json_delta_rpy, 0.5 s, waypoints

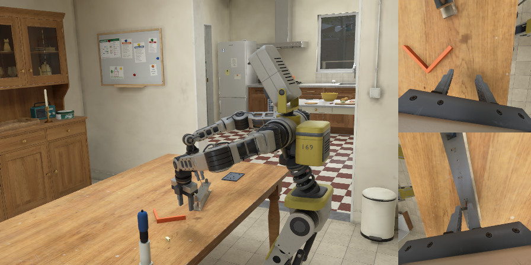R 505 -16 871, -24 -7 -97, 92 29 -26, 14. L 383 322 866, 11 -23 -97, -97 21 -15, 50. Base. Camera -454 1612 1481, 50 -85 -19, -87 -50 -4

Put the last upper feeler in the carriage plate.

{"right": {"position": {"x": 0.8, "y": 0.5, "z": -8.3}, "rotation": {"roll": 0.0, "pitch": -0.1, "yaw": 0.0}, "grip": 0.00}, "left": {"position": {"x": 8.5, "y": 113.6, "z": -32.2}, "rotation": {"roll": 11.5, "pitch": 4.6, "yaw": -15.2}}, "base": {"forward": 0.0, "left": -0.1, "turn_left": 0.0}}
